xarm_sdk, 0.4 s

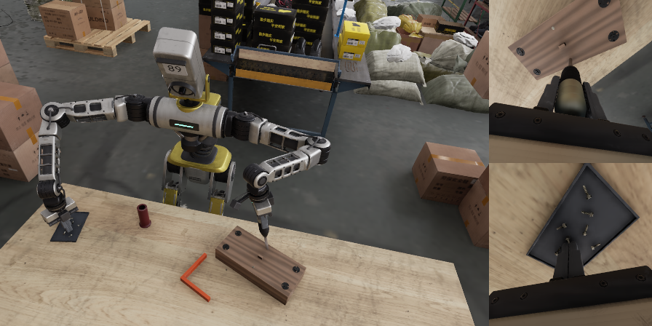R 424 -387 16, 3 7 -100, -89 46 0, 0. L 360 363 225, -3 20 -98, -90 -43 -6, 36. Base. Camera 1074 385 1077, -75 -11 -65, -20 98 7
right.set_servo_cartesian([423.8, -387.3, 15.8, 179.7, 4.4, -117.3])
right.set_gripper_position(0)
left.set_servo_cartesian([360.4, 362.6, 224.5, -176.5, 11.4, -63.6])
left.set_gripper_position(276)
base.move(0.0, 0.0, 0.0)

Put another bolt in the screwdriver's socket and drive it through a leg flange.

right.set_servo_cartesian([423.6, -387.5, 14.3, 179.7, 4.5, -117.3])
right.set_gripper_position(1)
left.set_servo_cartesian([364.7, 337.8, 218.0, -174.3, 19.9, -63.0])
left.set_gripper_position(198)
